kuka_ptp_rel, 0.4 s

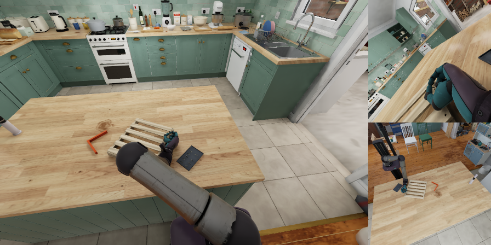R joints -52 76 -25 96 65 -60 87, 646 165 56, 94 31 -12, 32 -95 3, 0, tips 18 38 106, 19 53 107, 7 44 69, -10 41 62, -22 39 56. Torso joints 639. Base. Camera 23 145 767, 70 -9 -71, -13 -99 0

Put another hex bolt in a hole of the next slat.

PTP_REL {A1 0.33, A2 0.44, A3 0.11, A4 -1.29, A5 0.32, A6 0.28, A7 -0.82}
GRIP(0.1)
